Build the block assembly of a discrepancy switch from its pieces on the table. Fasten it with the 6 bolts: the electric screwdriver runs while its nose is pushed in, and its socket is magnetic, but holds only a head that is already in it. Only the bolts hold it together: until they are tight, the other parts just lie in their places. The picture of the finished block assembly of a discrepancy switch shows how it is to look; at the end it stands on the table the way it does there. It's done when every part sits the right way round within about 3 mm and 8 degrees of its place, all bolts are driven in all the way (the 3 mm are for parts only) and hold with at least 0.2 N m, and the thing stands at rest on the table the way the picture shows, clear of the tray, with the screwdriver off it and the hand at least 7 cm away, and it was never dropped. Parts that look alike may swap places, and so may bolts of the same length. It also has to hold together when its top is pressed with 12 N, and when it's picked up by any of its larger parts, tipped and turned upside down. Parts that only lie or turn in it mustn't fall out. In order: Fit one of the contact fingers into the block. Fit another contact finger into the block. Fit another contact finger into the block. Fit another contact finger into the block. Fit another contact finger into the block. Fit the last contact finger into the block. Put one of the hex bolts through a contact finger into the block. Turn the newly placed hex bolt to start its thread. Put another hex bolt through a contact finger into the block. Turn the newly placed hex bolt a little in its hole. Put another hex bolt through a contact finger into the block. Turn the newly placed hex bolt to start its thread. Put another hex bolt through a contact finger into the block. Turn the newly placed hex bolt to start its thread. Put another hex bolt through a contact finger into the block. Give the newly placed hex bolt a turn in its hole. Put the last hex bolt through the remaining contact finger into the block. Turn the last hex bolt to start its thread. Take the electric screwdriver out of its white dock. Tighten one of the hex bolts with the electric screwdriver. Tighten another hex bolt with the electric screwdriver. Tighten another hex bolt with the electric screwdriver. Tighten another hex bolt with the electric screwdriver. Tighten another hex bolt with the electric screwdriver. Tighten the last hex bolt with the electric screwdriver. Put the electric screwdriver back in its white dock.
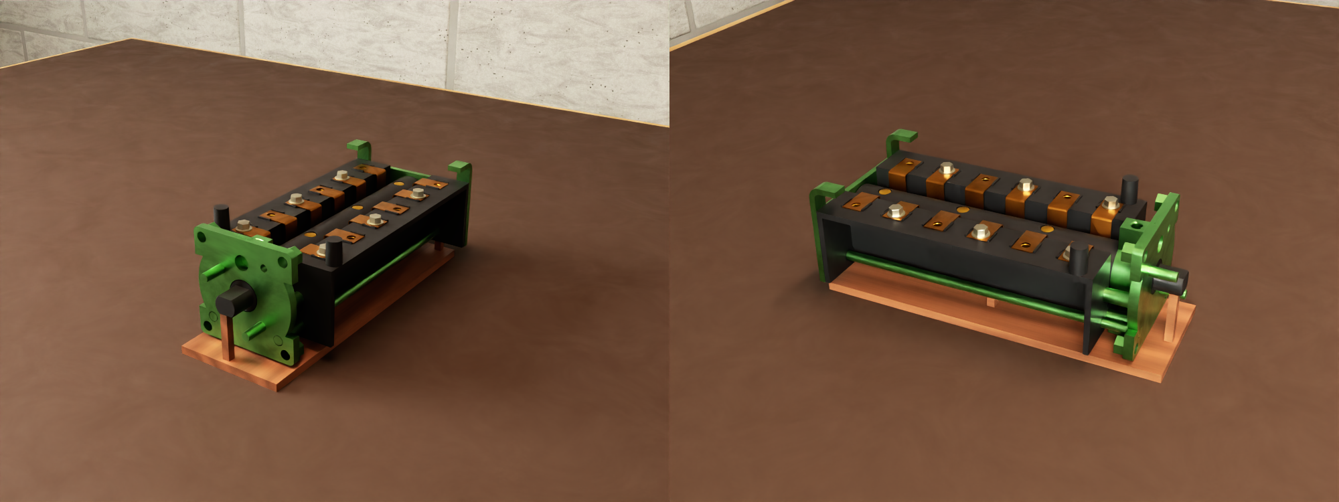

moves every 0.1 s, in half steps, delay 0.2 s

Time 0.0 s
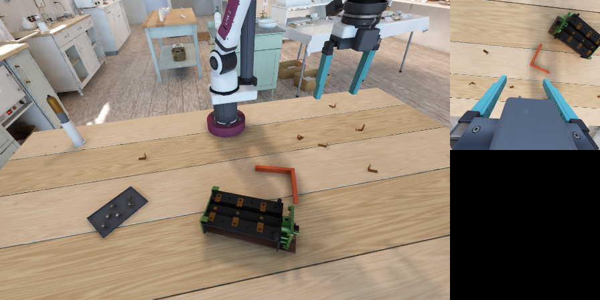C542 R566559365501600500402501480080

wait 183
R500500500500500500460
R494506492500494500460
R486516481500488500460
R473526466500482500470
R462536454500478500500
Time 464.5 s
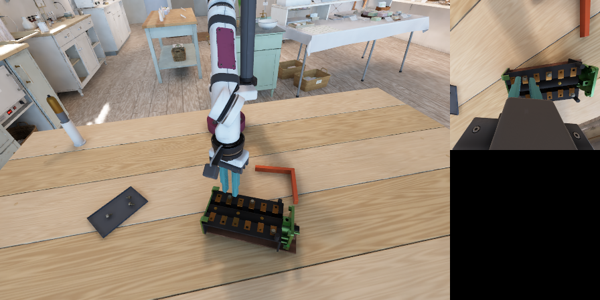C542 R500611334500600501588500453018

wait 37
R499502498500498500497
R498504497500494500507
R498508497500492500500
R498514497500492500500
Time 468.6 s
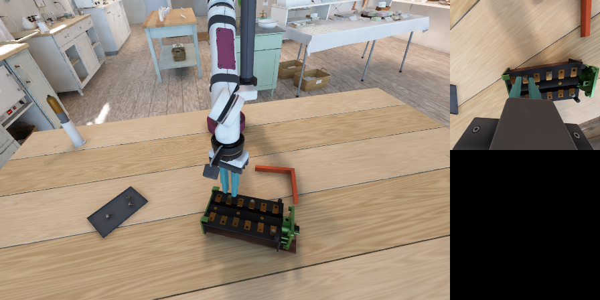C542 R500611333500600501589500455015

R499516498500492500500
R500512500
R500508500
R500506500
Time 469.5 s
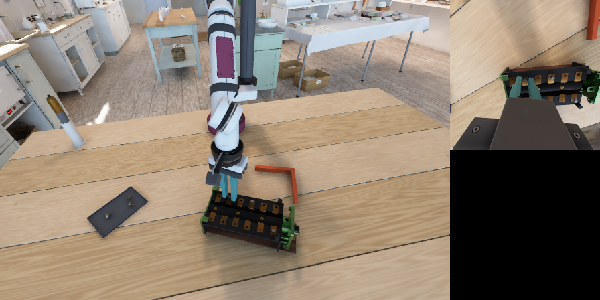C542 R499615333500600501592500460015

R500500500500500500497
hold
R500500500500500500497
hold
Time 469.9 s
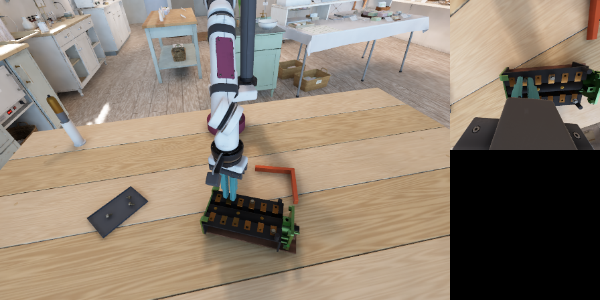C542 R499615333500600501592500460009

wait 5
R500500500500522500500
R500502500500566500500
R500504500500598500500
R500504500500608500500
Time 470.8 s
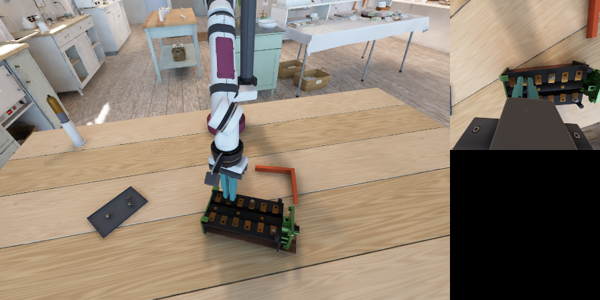C542 R499615333500600501585501448008

R500504500500610500500
R500504500500610500500
R500504500500610500500
R500504500500610500500
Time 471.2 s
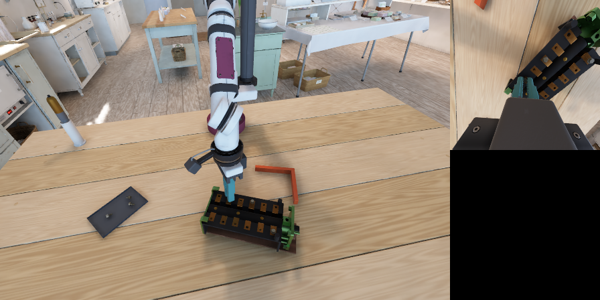C542 R499615334501600501520501402008

R502504499500610500500
R502502499500610500500
R500502500500610500497
R500502500498608501500
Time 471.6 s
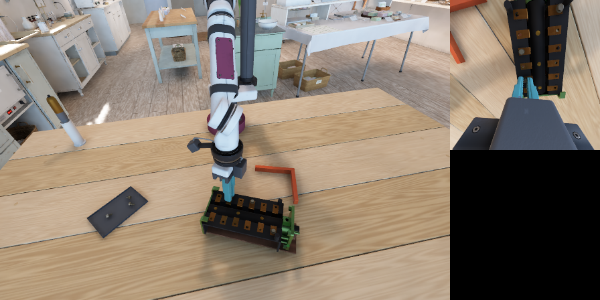C542 R501615334501600500440501420007

R500502500498610501500
R500502500500610500500
R499502498499610498500
R499502498499608498500
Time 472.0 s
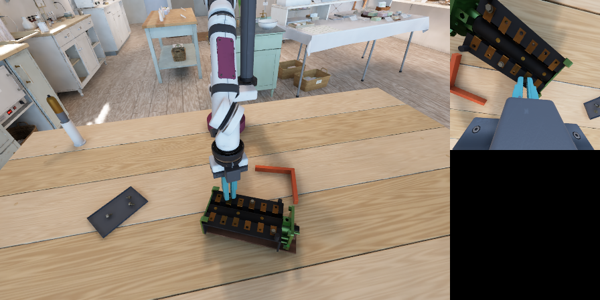C542 R502616334500600499400500492007

R499502498500610500500
R499502498500610500500
R499502498500608500500
R499502498500610500500
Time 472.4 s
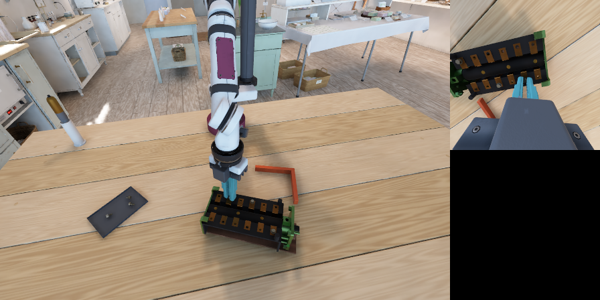C542 R502616333500600500427500568007

R499502498498610501500
R499502498498608501500
R499502498498608501500
R499502498498610501500
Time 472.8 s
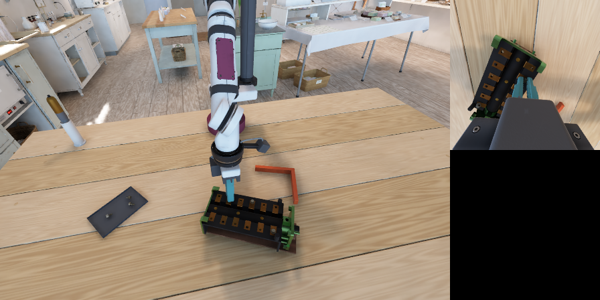C542 R501616332499600500502500600007

R499502498498610501500
R499502498497610500500
R499502498497608500500
R499500498500608500500
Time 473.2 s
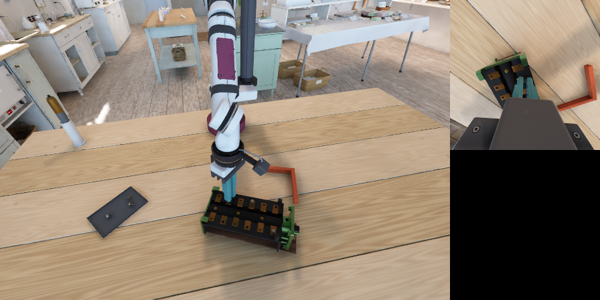C542 R500616332499600501576500565007

R499500498500588500500
R499498498498546501500
R500496500
hold
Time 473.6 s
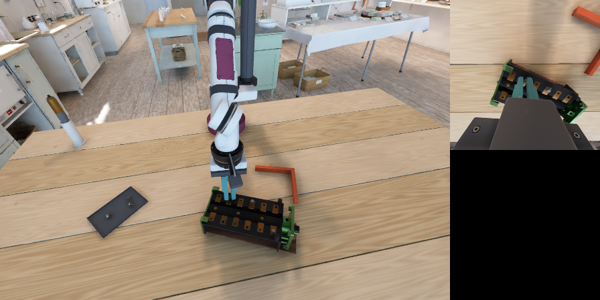C542 R500616332500600501600500501007

hold
hold
hold
hold
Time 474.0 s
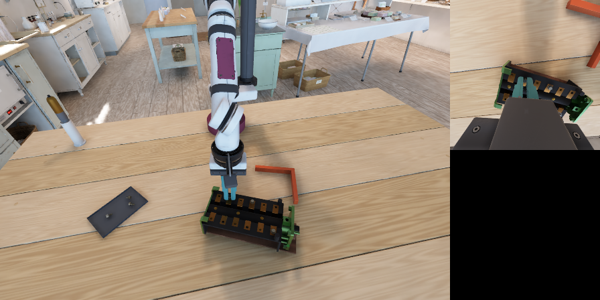C542 R500616332499600501600501499007

hold
hold
R500498500
R500500500500500500508
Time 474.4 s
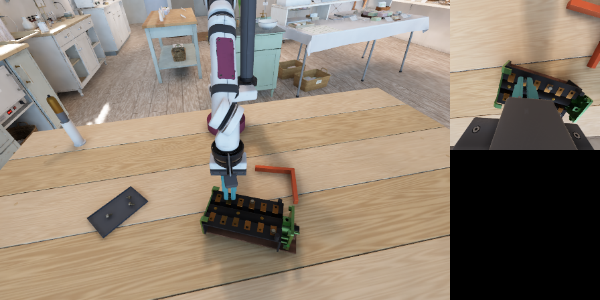C542 R500616332499600501600501499007

hold
hold
hold
hold
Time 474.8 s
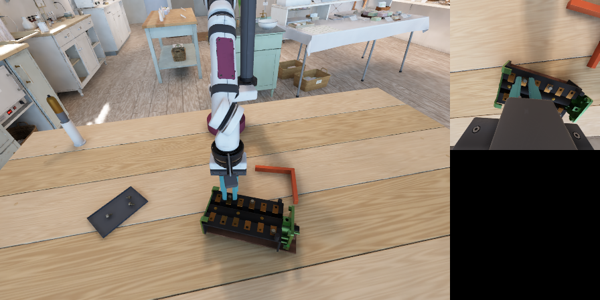C542 R500616332499600500600501499015

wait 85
R500500500500500500506
R497484500500502500500
R493464497500504500500
R468456493500512500500
R436458490502522499500
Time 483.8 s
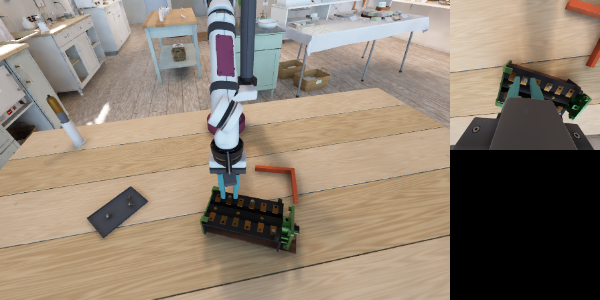C542 R499612332499600500600501497021

R413468486502526499500
R401482485501526502500
R395492487501524502500
R393496491501522502500
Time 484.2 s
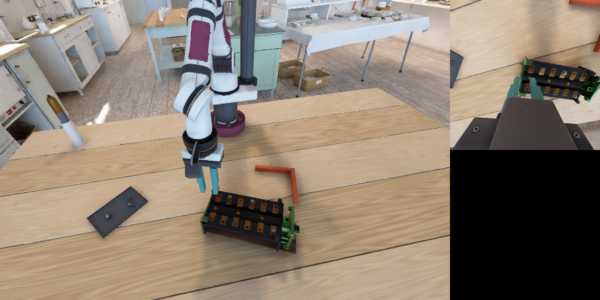C542 R481605329500600501598500480021

R394502493500522503500
R392508497500522503500
R391510500500522503500
R392512501500522503500
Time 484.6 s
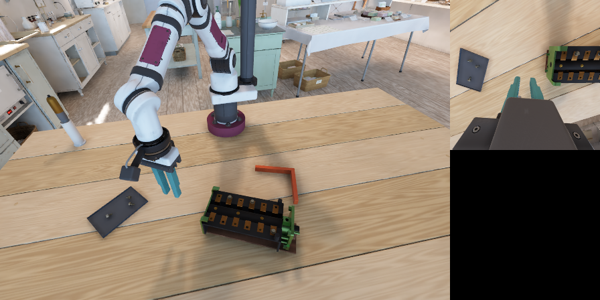C542 R458605328501600502593500463021

R392516504501520502500
R393518506501520502500
R397524508500522503500
R401528510500522503500
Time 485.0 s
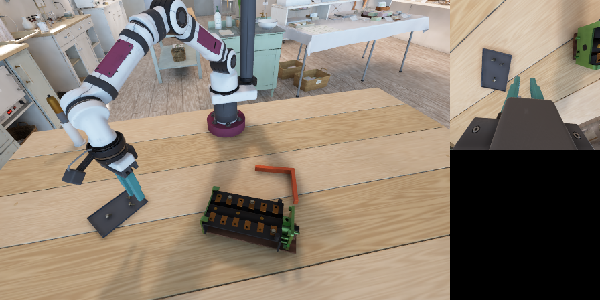C542 R434608329501600502586500449021

R405536509500522503500
R414544508498522501500
R438548503498516501500
R468548496500510503500
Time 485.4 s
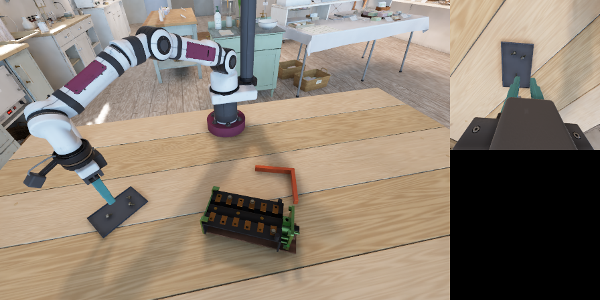C542 R414615332502600502576500435021

R486534495
hold
hold
hold
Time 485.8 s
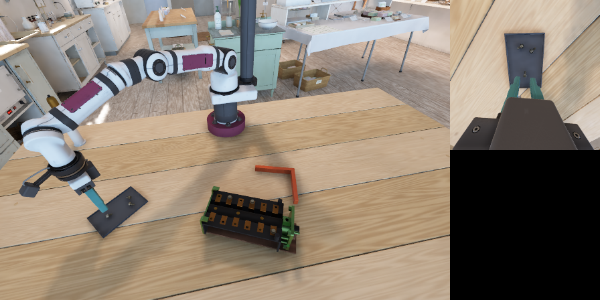C542 R409622332501600502573501431021

hold
hold
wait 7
R498514497
R495534494500502500500
